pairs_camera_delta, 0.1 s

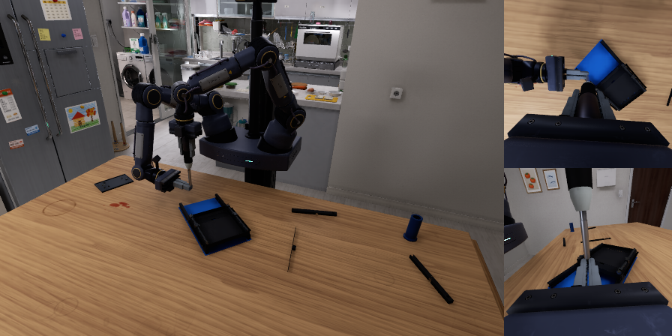R -254 76 1174, 92 28 -28, -37 42 -83, 3. L -241 -58 1100, -2 89 46, 93 19 -33, 32. Base. Camera 723, 3 -89 -46

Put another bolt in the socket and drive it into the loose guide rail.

R: position x=+0 y=-2 z=-1 rotation rx=-0.2 ry=+0.2 rz=-0.3 grip=+3 | L: position x=+0 y=+3 z=+2 rotation rx=+0.0 ry=-0.1 rz=+0.1 grip=-32 | base forward=+0 left=+0 turn_left=+0.0
